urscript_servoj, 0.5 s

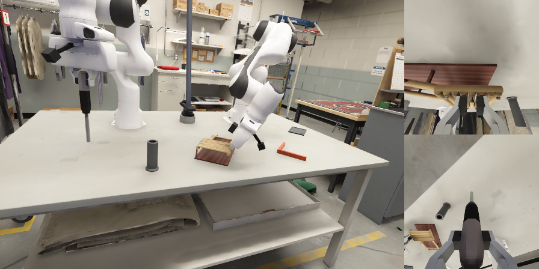R joints -23 0 7 122 0 58 -159, 577 -508 308, 0 0 -100, -61 -79 0, 27. L joints 2 40 29 109 11 41 -110, 569 18 76, -27 -34 -90, 80 -60 -1, 13. Camera 1293 -425 406, -87 36 -33, 35 93 10
servoj([-0.4052, 0.0033, 0.1257, 2.1286, -0.0010, 1.0119, -2.7734]) # right
rq_move(168) # right
servoj([0.0322, 0.6911, 0.5024, 1.9062, 0.1870, 0.7156, -1.9147]) # left
rq_move(213) # left

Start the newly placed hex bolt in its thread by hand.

servoj([-0.4053, 0.0018, 0.1256, 2.1282, -0.0010, 1.0133, -2.7737]) # right
rq_move(255) # right
servoj([0.3914, 0.5782, 0.2020, 1.9718, -0.0739, 0.5965, -1.3319]) # left
